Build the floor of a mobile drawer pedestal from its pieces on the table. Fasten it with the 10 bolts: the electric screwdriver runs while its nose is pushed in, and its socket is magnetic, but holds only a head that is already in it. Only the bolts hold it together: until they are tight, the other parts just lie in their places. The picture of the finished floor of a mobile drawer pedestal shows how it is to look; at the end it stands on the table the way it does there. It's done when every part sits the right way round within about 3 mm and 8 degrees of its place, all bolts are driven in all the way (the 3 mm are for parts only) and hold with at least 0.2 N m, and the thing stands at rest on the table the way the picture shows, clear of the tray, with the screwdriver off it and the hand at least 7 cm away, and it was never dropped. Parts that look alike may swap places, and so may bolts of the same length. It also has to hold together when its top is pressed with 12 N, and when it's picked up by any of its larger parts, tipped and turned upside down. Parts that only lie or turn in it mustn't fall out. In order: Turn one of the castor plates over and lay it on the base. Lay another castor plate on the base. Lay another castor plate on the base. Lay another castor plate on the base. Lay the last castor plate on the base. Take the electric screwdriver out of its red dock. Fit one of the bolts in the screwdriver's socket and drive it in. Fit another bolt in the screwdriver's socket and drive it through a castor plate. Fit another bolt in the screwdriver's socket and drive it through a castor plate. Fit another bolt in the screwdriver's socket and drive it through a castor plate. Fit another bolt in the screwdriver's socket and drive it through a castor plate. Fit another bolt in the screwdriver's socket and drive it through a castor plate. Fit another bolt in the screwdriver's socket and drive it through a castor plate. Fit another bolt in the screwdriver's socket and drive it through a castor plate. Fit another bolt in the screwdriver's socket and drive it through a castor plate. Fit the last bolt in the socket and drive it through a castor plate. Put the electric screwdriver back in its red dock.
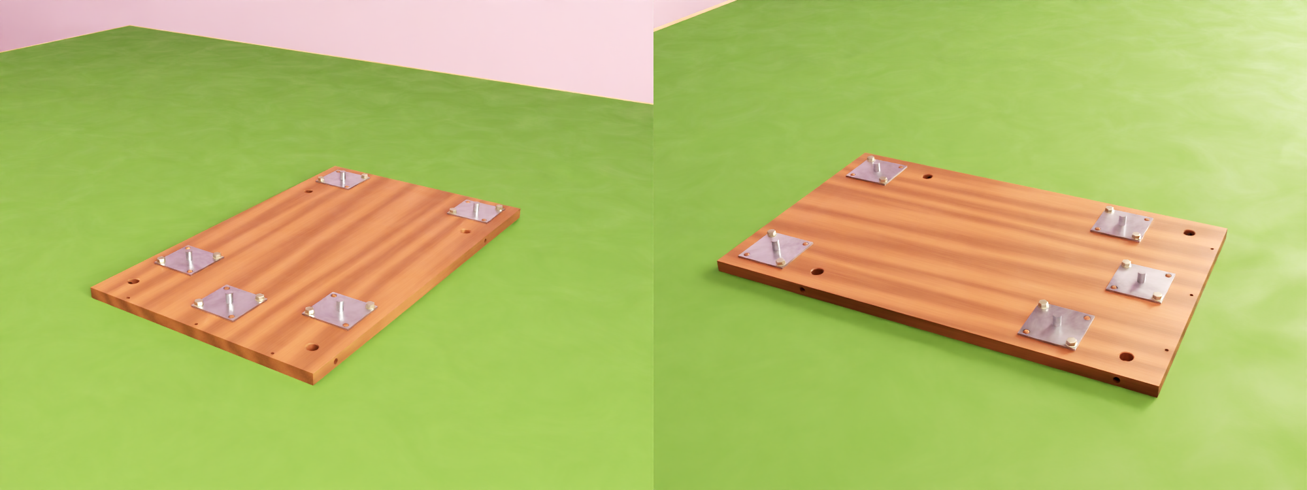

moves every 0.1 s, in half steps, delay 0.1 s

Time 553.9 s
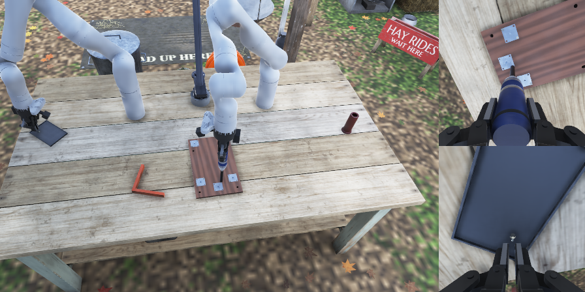C552 R299766483487599502487500401007e344619504 L513721415501600499515501599034e511628494

R498510501500504500500 L502504501
R499508498 L500502500
R499506498
R499504498 L500500500
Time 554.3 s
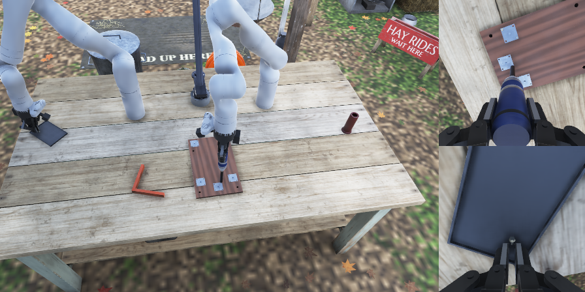C552 R299768483487599502485500401007e343620503 L513722415501600499515501599034e511629494

R500504500
R501504502 L502500499
R502504501 L500500500
L500500500
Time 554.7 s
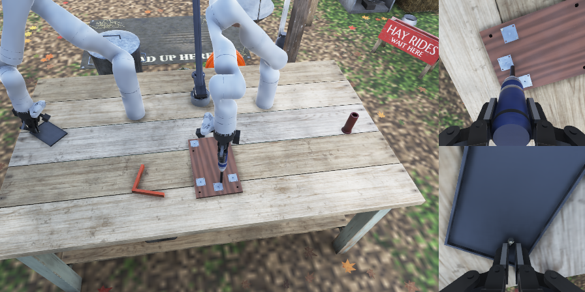C552 R299769483487599502485500401007e342620502 L513722415501600499515501599034e511629494

L500500500
L500502500
L500502500
L500502500
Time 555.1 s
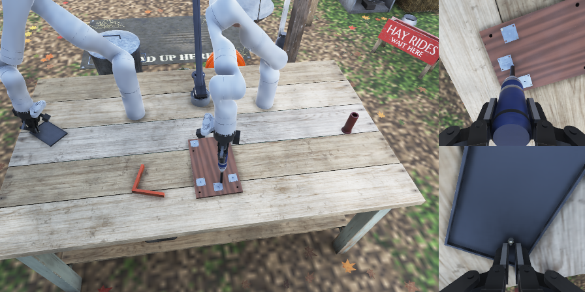C552 R299769483487599502485500401007e342620502 L513723415501600499515501599034e511629494

L500502500
hold
L500500500
hold
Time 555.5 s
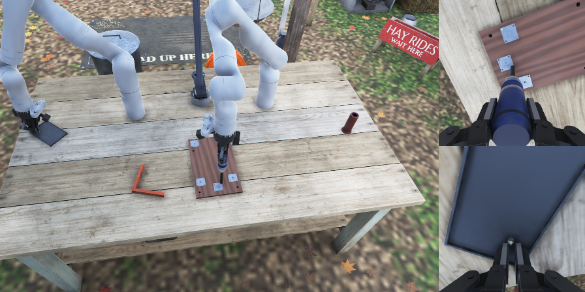C552 R299769483487599502485500401007e342620502 L513724415501600499515501599034e511629494

hold
hold
hold
hold
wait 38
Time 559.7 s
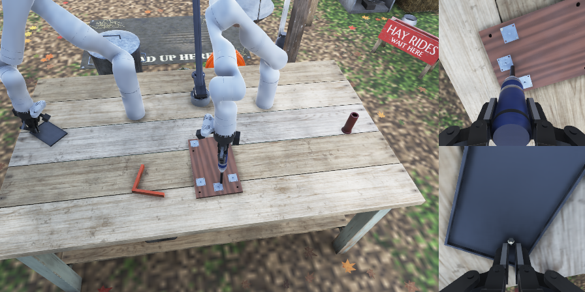C552 R299769483487599502485500401007e342620502 L513724415501600499515501599034e511629493

hold
R502502501
R501500504
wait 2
R500502500
R500502500500500500493
hold
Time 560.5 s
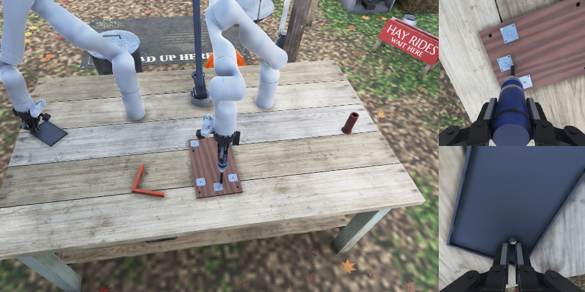C552 R299769483487599502485500401007e342620502 L513724415501600499515501599034e511629493

R500504500
hold
R500500500
R500492500
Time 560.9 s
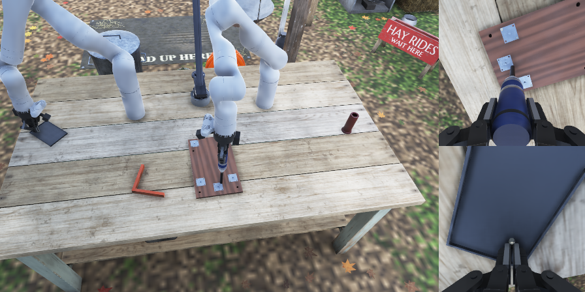C552 R299769483487599502485500401002e342620503 L513724415501600499515501599034e511629493

R502478499
R509460493
R523452487499500498500
R547456476501500496500
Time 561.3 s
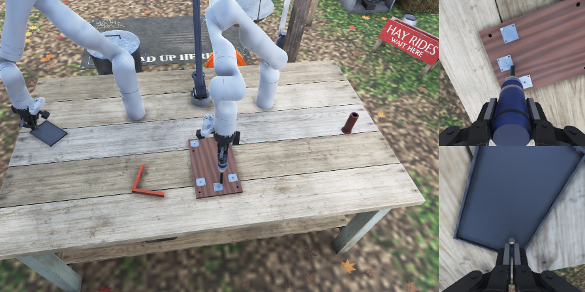C552 R300763482487599502485500401002e345618504 L513724415501600499515501599034e511629493

R569464466503498495500
R585474457503496495500
R591480455503496495500
R595486454504496491500
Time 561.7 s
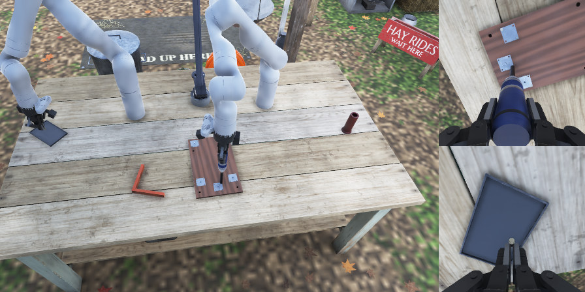C552 R316756475490599503486502401002e356611502 L513724415501600499515501599034e511629493

R594488452504494491500e541486469
R593490453504494491500
R591488455503494489500
R594488457504494486500
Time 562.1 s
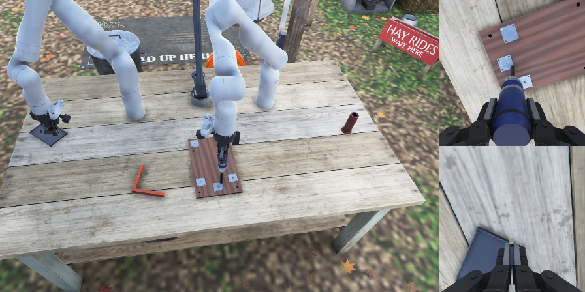C552 R336753464496600505491505401002e365608495 L513724415501600499515501599034e511629493

R595488454504492486500
R597488454504492486500
R595488454504492484500
R596490458504492484500
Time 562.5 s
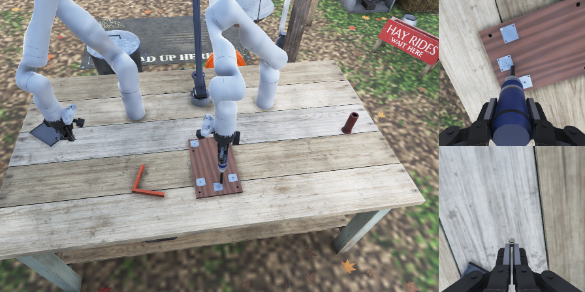C552 R357750455505600509497509400002e371606491 L513724415501600499515501599034e511629493

R600492463504492484500
R600494465503492482500
R601496467503490482500
R604498470503490482500 L500502500
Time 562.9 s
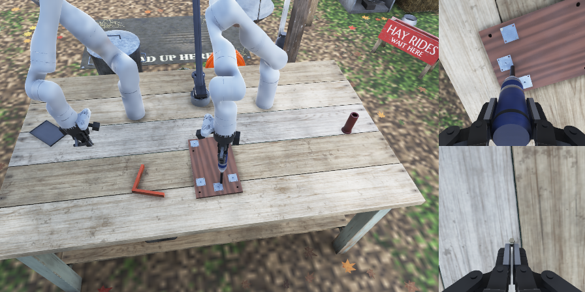C552 R375748448514598512503511401002e373607486 L513724415501600499515501599034e511629493

R605498474503492482500 L500506500
R601498475503492480500 L500508500
R600500478503490480500 L498510501
R603502483503490480500 L500510500
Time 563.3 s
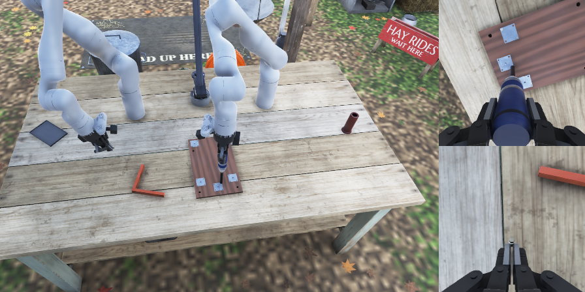C552 R400748441527595516513513402002e373610479 L513724415501600499515501599034e511629493

R607504488501492481500 L501512502
R605504491501492481500
R604506493501492483500 L500510500
R600510494499492484500
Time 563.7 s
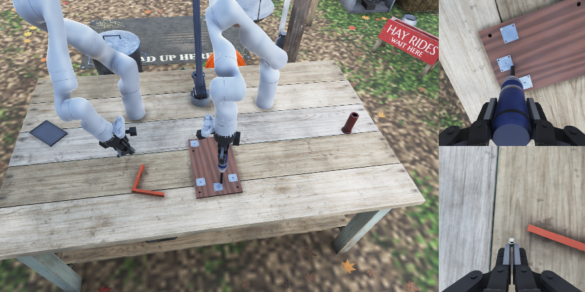C552 R423749439538590520521513403002e373614469 L514725415501600499515501599034e511629493

R599514499501492481500
R600514500499494482500
R602512500499494482500 L498510501
R602512500499494484500
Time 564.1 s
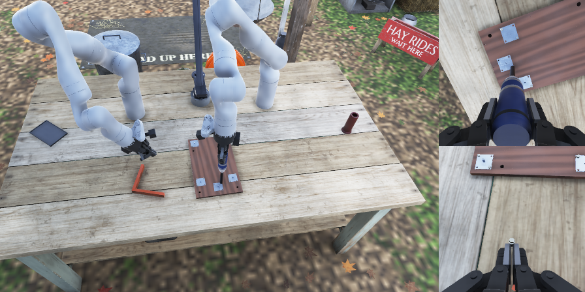C552 R445751438547585523528510405002e374621458 L513725415501600499515501599034e511629493

R603514497499494484500 L500512500
R606514499500494485500
R606514501500496485500
R606512501498496486500e541540449 L498510501
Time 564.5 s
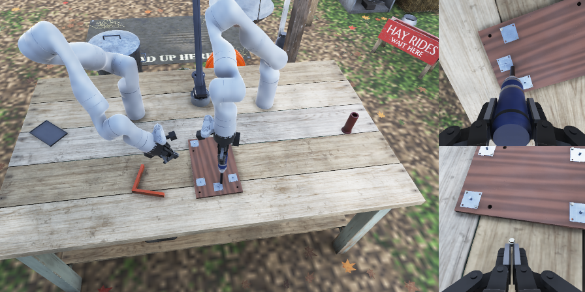C552 R465754438554580526533507406002e378630445 L513725415501600499515501599034e511630493

R602512502499496488500
R599512503499496488500
R592514501497498488500
R582516502497498490500
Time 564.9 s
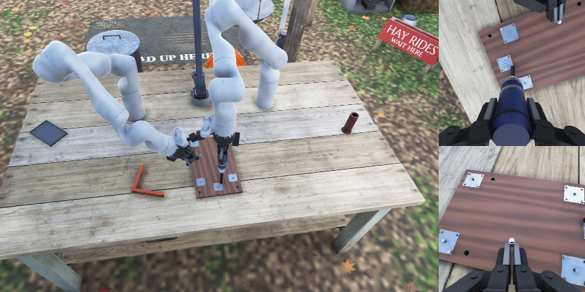C552 R490757439561574528538503407002e388639434 L513725415501600499515501599034e510630493

R568520499498498492500 L501510502
R550526500500498494500
R534528501500500494500
R515526500499500496500
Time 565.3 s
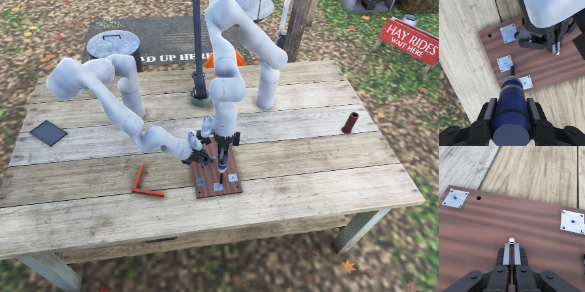C552 R503762439565571528540501408002e396648427 L513725415501600499515501599034e511629493

R503520497 L500510500
R499516498
R499512498
R500510500
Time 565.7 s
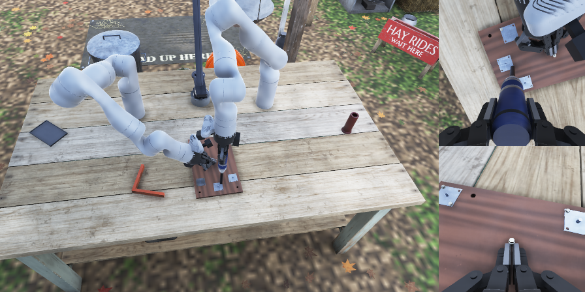C552 R504766439565570528539500408002e397653424 L513725415501600499515501599034e511629493

R500508500
R501506502
R500508500
hold
